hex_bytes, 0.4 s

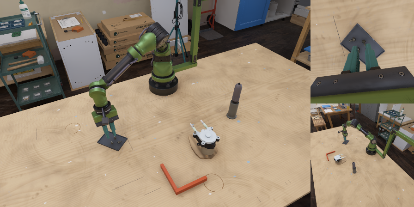R -226 723 659, 7 99 -11, -89 1 -46, 18. Camera 783, -3 65 76, 100 4 0

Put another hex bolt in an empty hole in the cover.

7F582D88A7F280A818CDA
